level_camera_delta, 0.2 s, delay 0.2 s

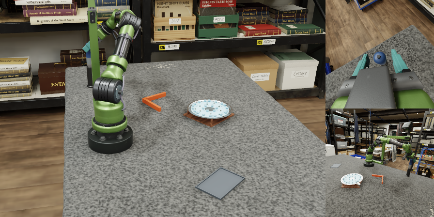R -356 565 1893, -70 70 12, 17 0 99, 66. Camera 1534, 0 43 90, 100 -1 0

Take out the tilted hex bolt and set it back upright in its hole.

R532468495
